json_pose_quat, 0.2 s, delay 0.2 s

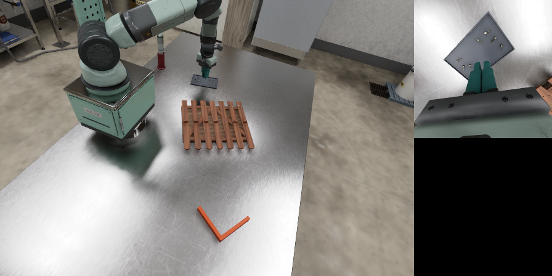R 205 463 60, 2 7 -100, 96 -28 0, 6. Camera 527 -560 773, -16 64 -75, 92 37 12
{"arm": {"position": [0.205, 0.463, 0.060], "rotation": [0.022, -0.801, -0.598, -0.031], "gripper": 0.006}}

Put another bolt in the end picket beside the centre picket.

{"arm": {"position": [0.239, 0.453, 0.086], "rotation": [0.061, -0.862, -0.491, -0.110], "gripper": 0.000}}
